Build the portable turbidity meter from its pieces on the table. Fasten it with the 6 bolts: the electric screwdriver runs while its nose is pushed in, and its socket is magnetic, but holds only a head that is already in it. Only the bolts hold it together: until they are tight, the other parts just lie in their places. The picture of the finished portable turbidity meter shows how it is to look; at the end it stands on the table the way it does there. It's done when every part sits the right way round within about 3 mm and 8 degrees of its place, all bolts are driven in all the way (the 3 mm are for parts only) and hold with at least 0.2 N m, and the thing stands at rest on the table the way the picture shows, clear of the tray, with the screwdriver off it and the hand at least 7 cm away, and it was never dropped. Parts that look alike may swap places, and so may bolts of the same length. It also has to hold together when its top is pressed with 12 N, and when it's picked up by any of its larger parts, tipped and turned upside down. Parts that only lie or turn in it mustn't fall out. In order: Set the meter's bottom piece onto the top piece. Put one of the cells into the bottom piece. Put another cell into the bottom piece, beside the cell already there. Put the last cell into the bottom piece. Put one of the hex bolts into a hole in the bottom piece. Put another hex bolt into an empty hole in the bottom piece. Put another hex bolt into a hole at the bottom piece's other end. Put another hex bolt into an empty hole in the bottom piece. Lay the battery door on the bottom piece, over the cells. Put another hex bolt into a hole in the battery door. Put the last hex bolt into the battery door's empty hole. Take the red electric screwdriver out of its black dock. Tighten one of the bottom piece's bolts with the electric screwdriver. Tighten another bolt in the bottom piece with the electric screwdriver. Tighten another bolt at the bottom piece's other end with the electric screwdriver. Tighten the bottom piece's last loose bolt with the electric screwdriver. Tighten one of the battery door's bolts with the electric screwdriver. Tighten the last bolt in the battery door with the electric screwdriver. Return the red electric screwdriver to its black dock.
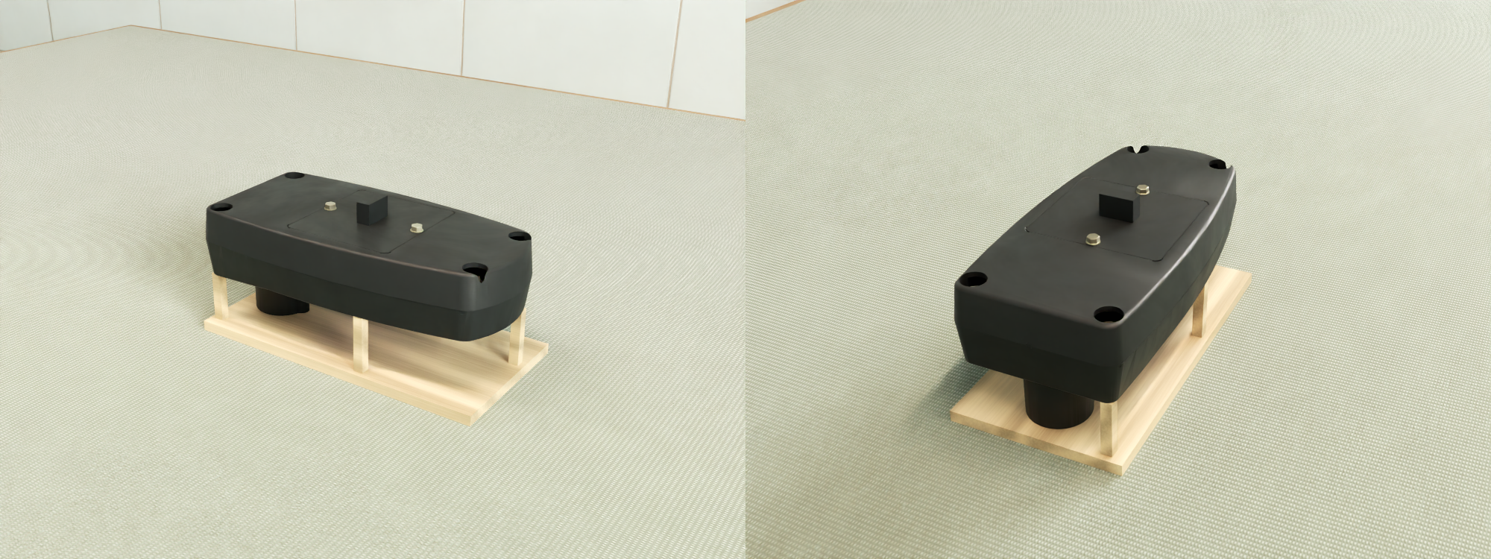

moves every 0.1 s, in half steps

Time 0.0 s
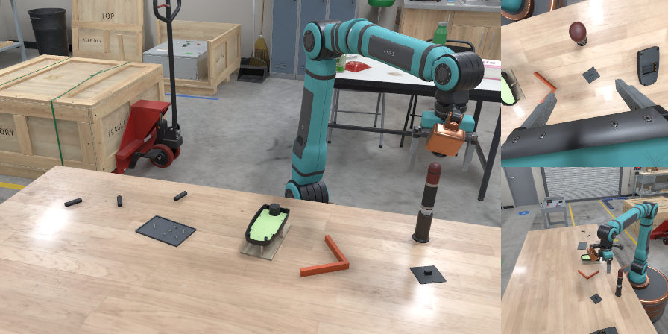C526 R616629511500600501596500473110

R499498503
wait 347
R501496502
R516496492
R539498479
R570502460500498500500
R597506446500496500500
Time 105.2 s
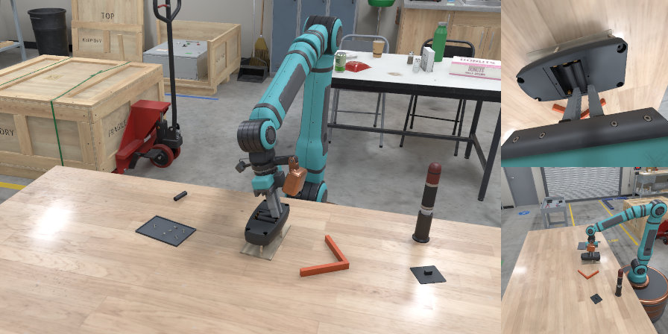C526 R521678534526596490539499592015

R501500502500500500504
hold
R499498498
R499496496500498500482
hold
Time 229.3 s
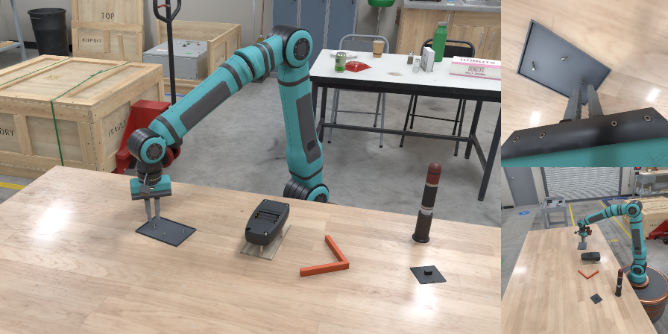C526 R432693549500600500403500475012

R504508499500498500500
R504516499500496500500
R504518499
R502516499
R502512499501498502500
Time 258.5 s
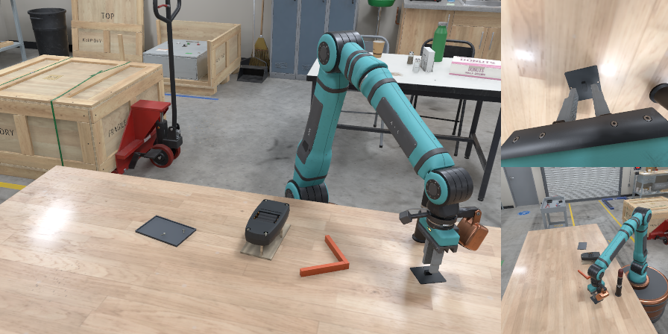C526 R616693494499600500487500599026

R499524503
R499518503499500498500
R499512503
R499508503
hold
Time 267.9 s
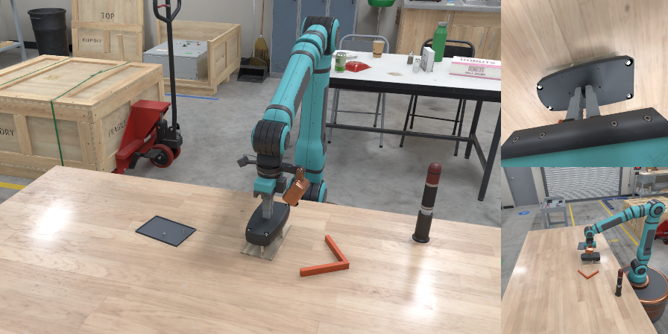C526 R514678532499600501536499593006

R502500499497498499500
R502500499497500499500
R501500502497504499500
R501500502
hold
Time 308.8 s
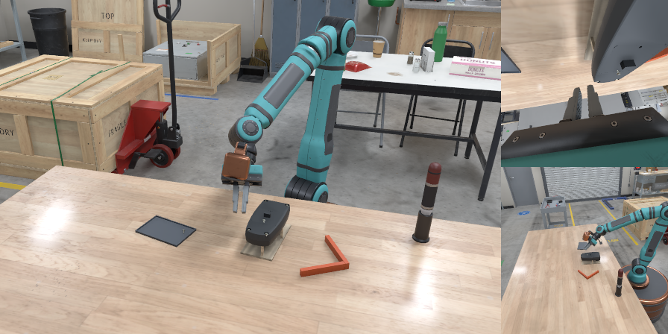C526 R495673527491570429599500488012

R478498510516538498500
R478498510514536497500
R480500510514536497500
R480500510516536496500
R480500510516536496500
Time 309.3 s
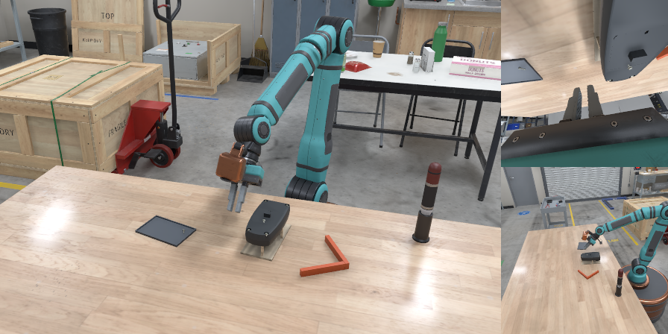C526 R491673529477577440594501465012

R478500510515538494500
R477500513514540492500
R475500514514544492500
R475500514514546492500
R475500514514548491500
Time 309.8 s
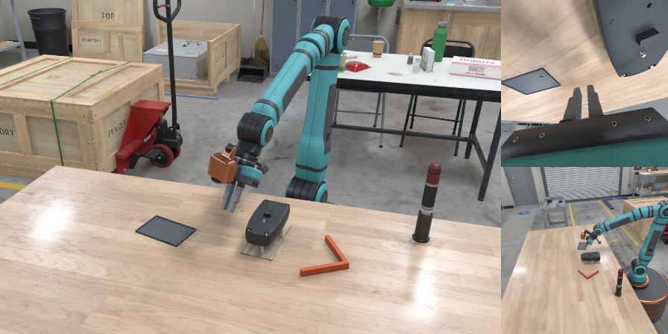C526 R486673531467583456581501441012

R475500514513550489500
R476500516513550489500
R476500516512550487500
R478502515512550487500
R478502515510550488500
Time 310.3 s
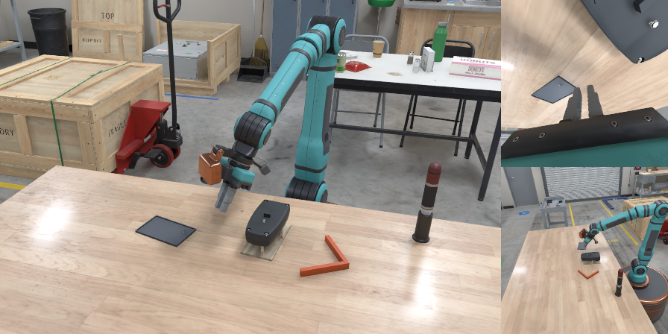C526 R481674533463589475556500417012

R480502514508550486500
R479502512508548486500
R479500512508548486500
R479502512505550485500
R482502513505550485500
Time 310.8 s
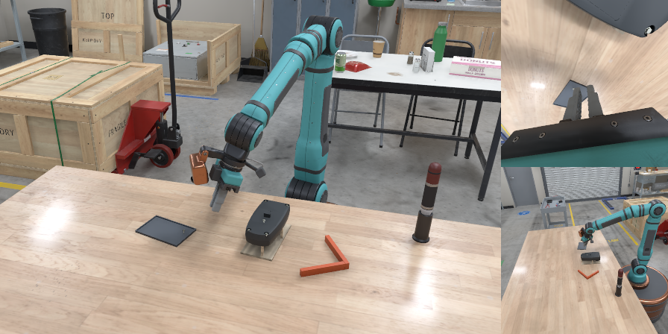C526 R477675535466594491526501403012

R482502513503550486500
R483502511503550486500
R481502512501550487500
R481502512499550487500
R481504512499550487500
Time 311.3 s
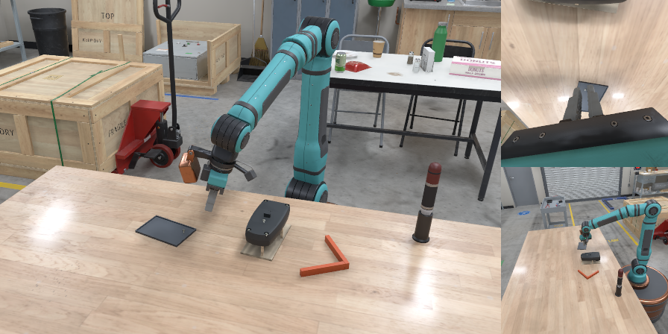C526 R473676537474597502492500400012

R482504509499550487500
R484504508498550488500
R483504506498550488500
R484504508496550489500
R482504509496550491500
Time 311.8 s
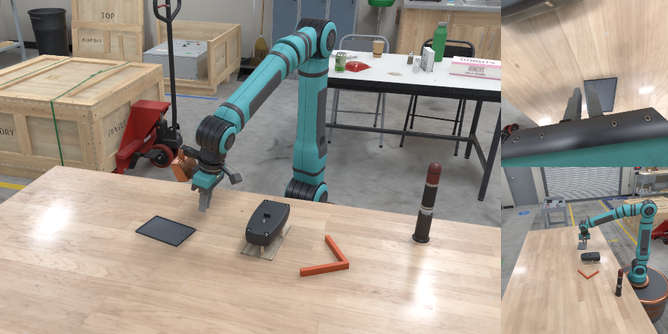C526 R470677539484598508459501409012

R482506509495550491500
R481506507495550491500
R483506506495550491500
R481504507495550491500
R481506507493550494500
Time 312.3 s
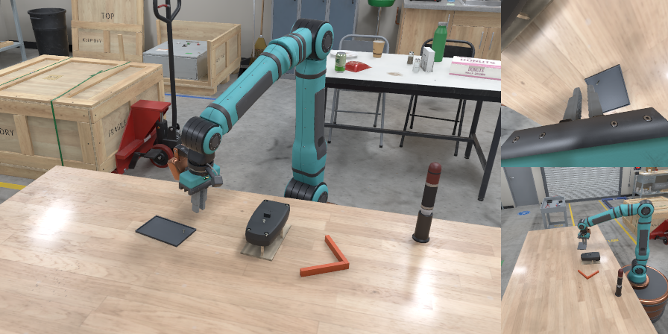C526 R466679540493599508431501428012

R481506505493550494500
R481508507494550496500
R482510505494550496500
R482510505492552497500
R481512505492552497500
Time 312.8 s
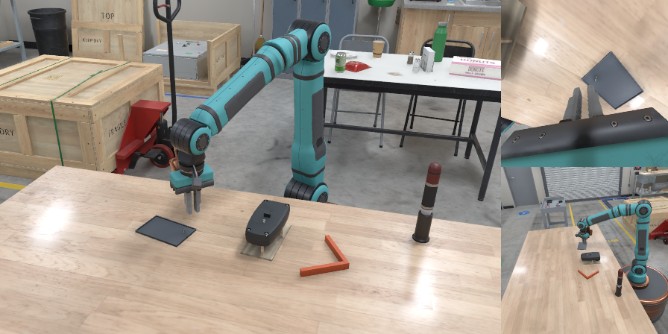C526 R462681541499600505410501456012

R481512505493552498500
R481516505495550498500
R481518505496550500500
R482522505496550500500
R482524505496548500500
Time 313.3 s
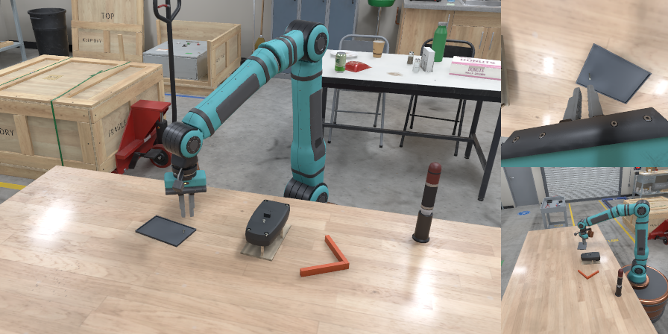C526 R458685542501600502401501489012

R484528504496544500500
R487532505498538501500
R491536504498528501500
R494536502
R499526503500508500500
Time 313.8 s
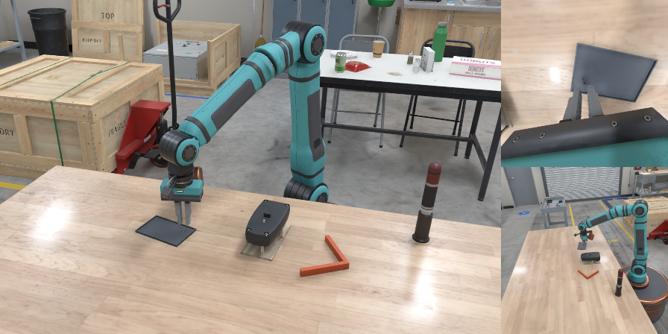C526 R455692542501600500400501510012

hold
hold
hold
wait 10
R502500499
R502506499499498503500
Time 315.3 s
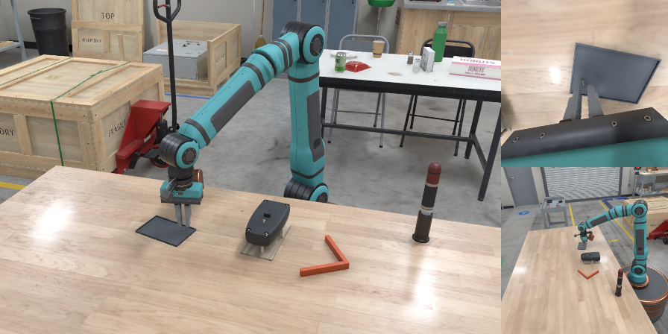C526 R455693542501600500401501511012

R500514500
R500518500499496503500
R500516500
R501514502
R501510502500498500500
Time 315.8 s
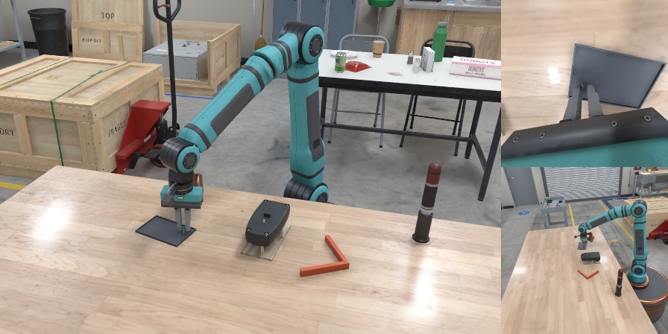C526 R455697542500600500400500509012

hold
R503504501
hold
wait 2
R503500501500500500488
hold
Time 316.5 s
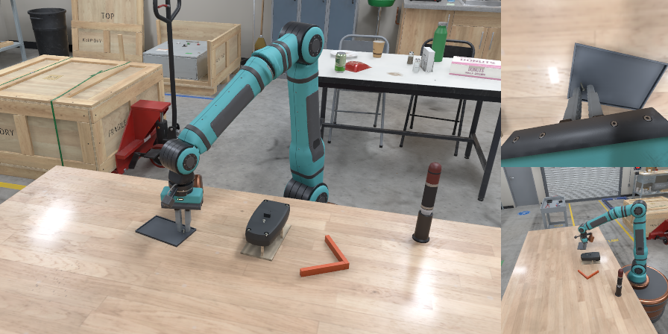C526 R455697542500600500400500508012

hold
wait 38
R503488501
R503466503500498500500
R508444503504494500500
R515426505509488501500
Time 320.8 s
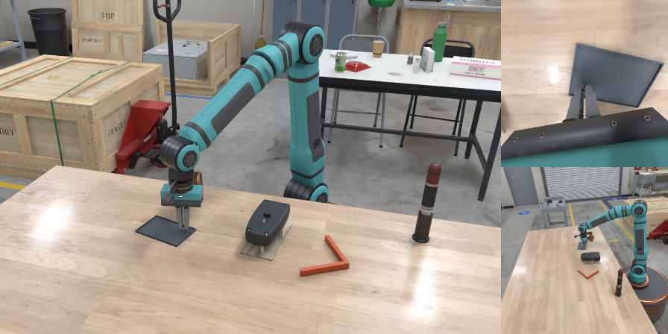C526 R455694542500600500400500507006

R526424505516480502500
R534430506520472503500
R541440508526468505500
R545448506528464506500
R547456506529462508500
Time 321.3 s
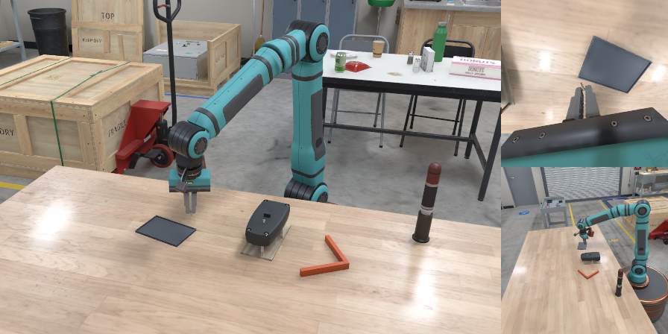C526 R461681543496599513401498489006

R549462505529462508500
R549466505530462510500
R549470505528462513500
R549474505529462515500
R549476505527462515500
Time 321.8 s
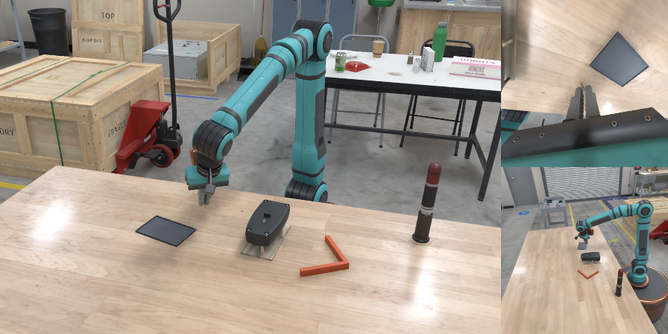C526 R470675544483594530407495463006

R550478502526462518500
R550480502524462519500
R548482501525460520500
R548484501523462521500
R547484499521462522500
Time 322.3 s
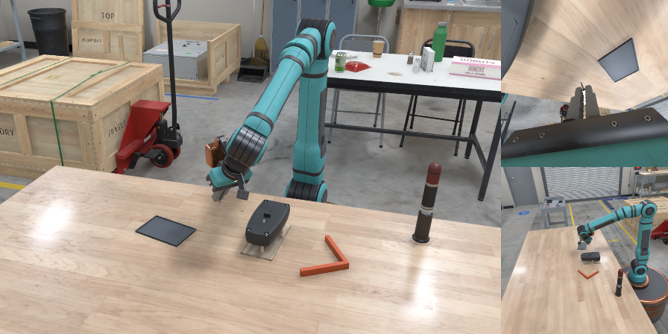C526 R480671544462584538421493439006

R547484499519462523500
R548486497520462524500
R548488497518462525500
R550490496517462528500
R550490496515462528500
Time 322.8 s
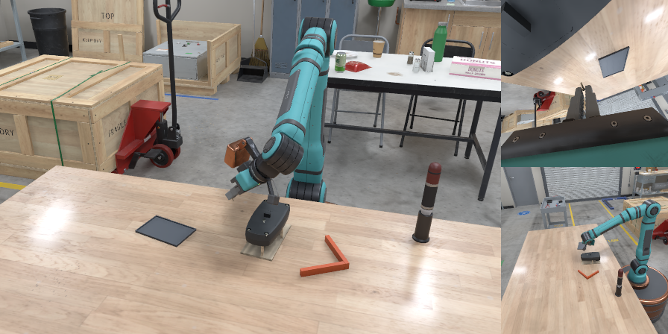C526 R489669543440571536441490420006

R550490496513462529500
R549490494511462530500
R549492494510462531500
R548492492507462529500
R548494492505462530500
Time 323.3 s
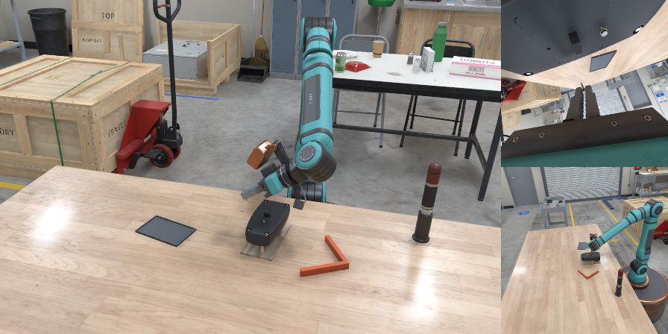C526 R499668542419554522466488407006

R548494492503462531500
R550498490501462532500
R551500489501462532500
R551502489499462532500
R550504492497462531500
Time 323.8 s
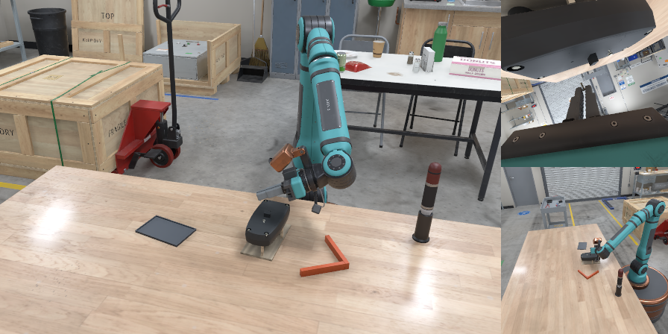C526 R509667540406535501494485401006

R544508492496466529500
R538514492495470526500
R529520493496478519500
R518526497498486511500
R511526500
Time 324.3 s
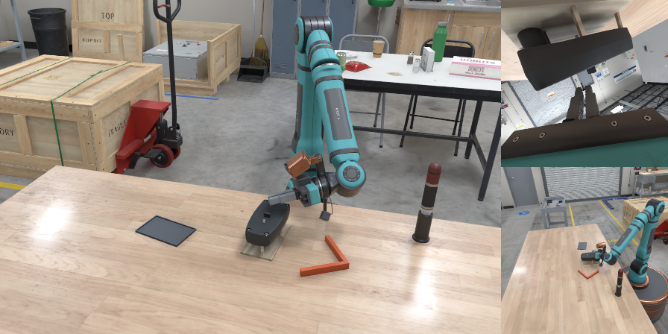C526 R516671538404519482515483403006

hold
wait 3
R499498503
hold
hold
hold
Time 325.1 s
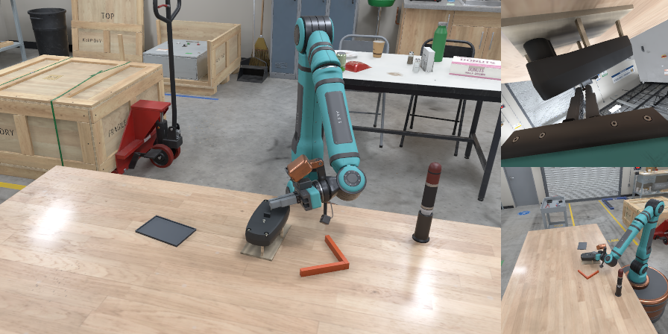C526 R516673538404518481516483403006

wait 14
R501500502
R499504503498500501500
R497508503
R497508503
R499506503
R498504501
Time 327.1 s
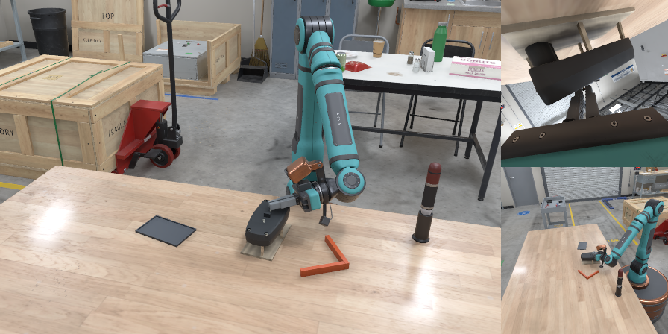C526 R516674539404518481516483403006

hold
hold
hold
R501498502
hold
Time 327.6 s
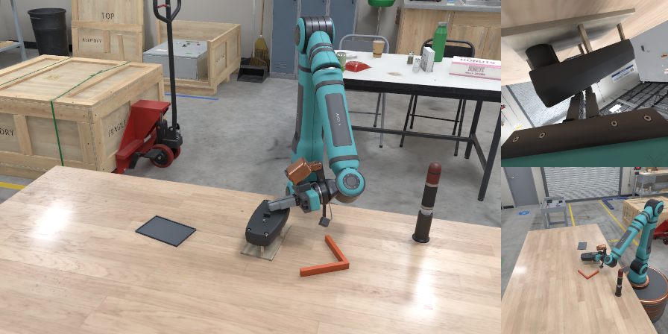C526 R516675539404518481516483403006

hold
R501498504
hold
hold
R499498503
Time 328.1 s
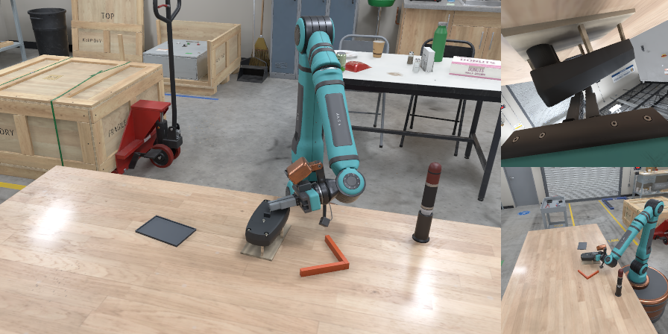C526 R516675539404518481516483403006

hold
R498498501
R500500500
hold
R501500502
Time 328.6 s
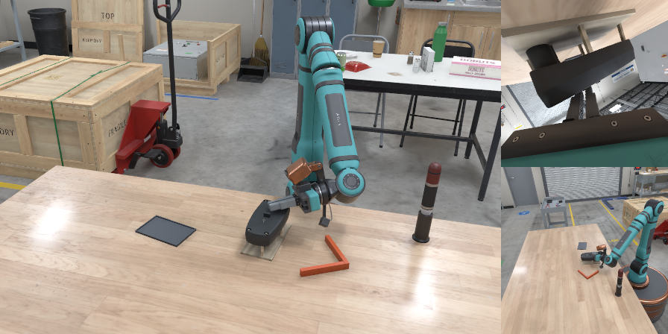C526 R516675539404518481516483403006

hold
hold
hold
hold
hold
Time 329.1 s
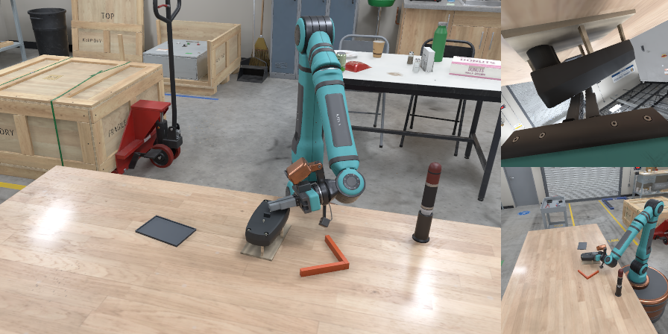C526 R516675539404518481516483403006

hold
hold
hold
hold
hold
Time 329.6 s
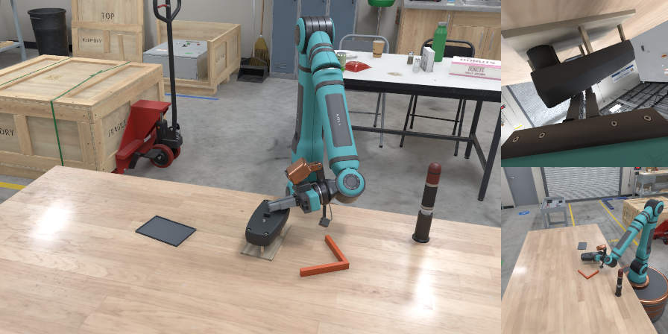C526 R516675539404518481516483403006

R501500502
R501502502
hold
hold
R498500501500500500515
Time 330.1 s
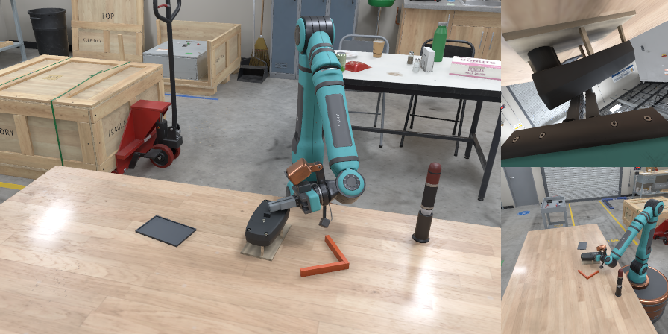C526 R516676539404518481516483403006

R498498501500500500506
hold
R501498502
hold
hold
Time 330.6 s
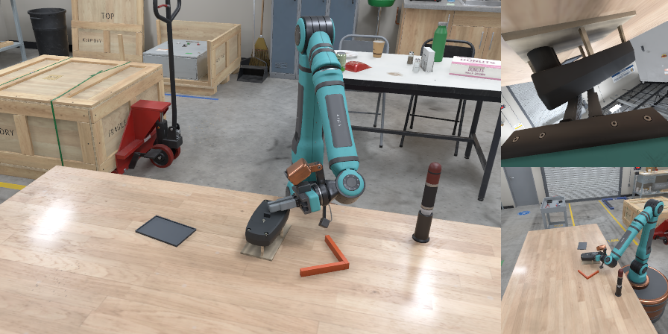C526 R516676539404518481516483403012

hold
hold
hold
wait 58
R501490502
R501468502
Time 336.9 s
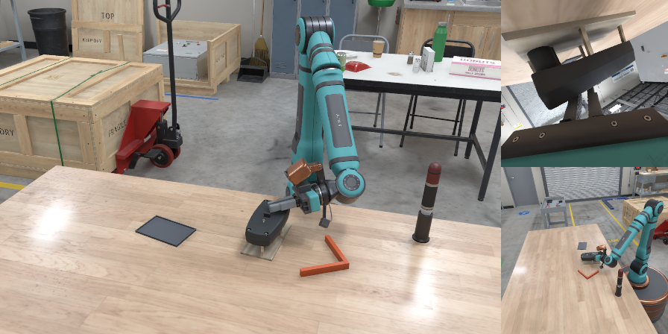C526 R516675539404518481516483403012

R503440503
R511408502500496496500
R523390500503492490500
R544384496504488483500
R562388494508484476500
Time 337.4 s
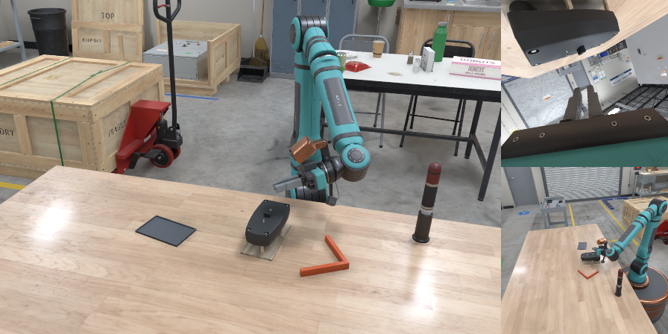C526 R520658538406524477519484403012

R583398492510478470500
R596410493512476465500
R606426492514474463500
R610440492515472462540
R614452491517472461540
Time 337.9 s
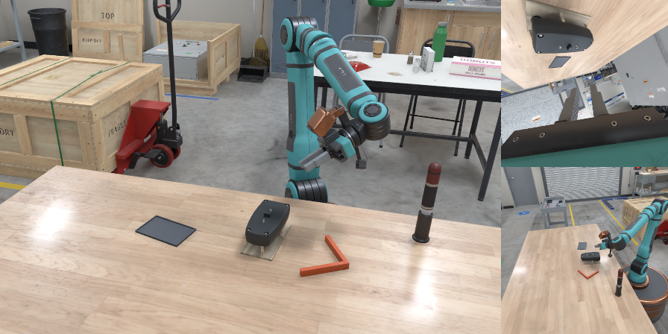C526 R539642536418547466531487406033

R619460493519472461533
R621466492521474460500
R624472493522474462500
R624478493522474462500
R625480495522474464500
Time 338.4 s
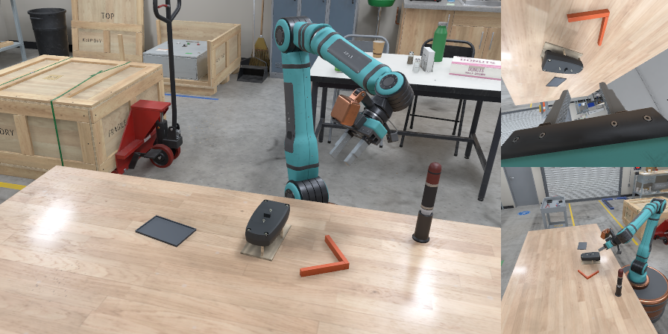C526 R563636535439570462544490411055

R625482497524474463500
R625484497526476462500
R625488497527476464500
R625492497530476465500
R626492499530476465500
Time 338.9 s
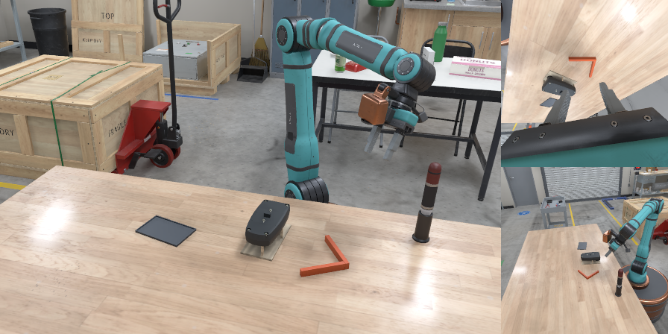C526 R587633534464588469557494418055

R624494500530476467500
R622496500532478466500
R622498500533478468500
R620498499533478468500
R614498501534478470500
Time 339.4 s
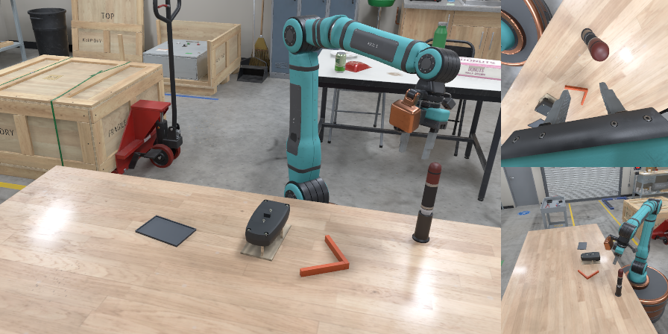C526 R611633534487598485568498426055

R599498501531480473500
R582500501526484479500
R558506501520490484500
R537510503514494491500
hold
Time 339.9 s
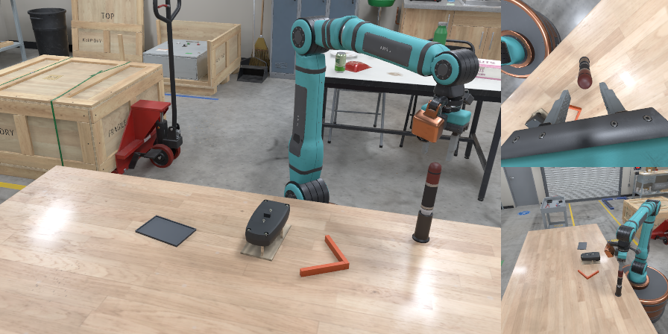C526 R625634534499600499574500433055

R508502503503498497500
hold
hold
hold
hold
hold
hold
R499498503
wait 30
R499506503
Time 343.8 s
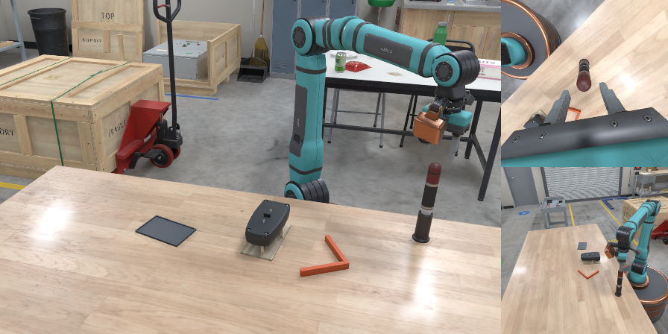C526 R625634534500600500574500433055

R499536503
R497568503
R497586503
R497588503
R497580503
